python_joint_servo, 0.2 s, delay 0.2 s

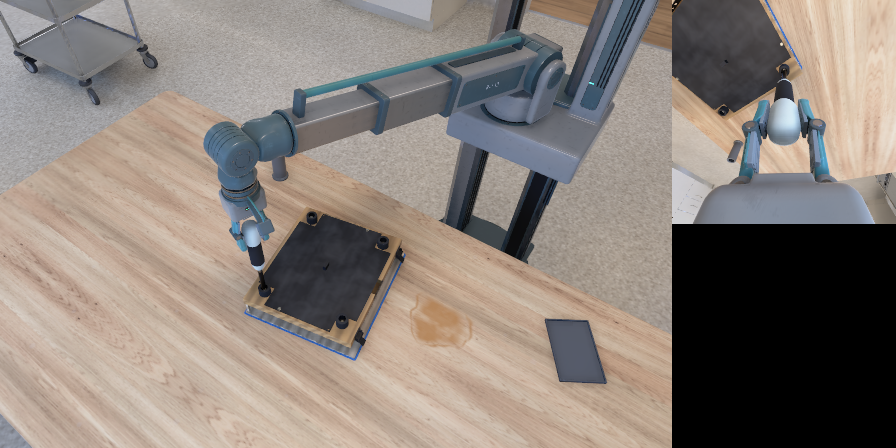R joints 16 101 173 173 0 -101 93, 810 -221 257, -1 1 -100, 94 -33 -1, 36. Torso joints 605. Base. Camera 1216 299 1032, -52 -40 -76, -59 80 -2
arm.servo_j([0.285, 1.758, 0.173, 0.173, 0.008, -1.760, 1.626])
arm.gripper.move(0.036)
torso.move(0.605)
base.move(0.000, 0.000, 0.000)

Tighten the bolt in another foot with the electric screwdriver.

arm.servo_j([0.284, 1.755, 0.173, 0.173, 0.007, -1.757, 1.626])
arm.gripper.move(0.000)
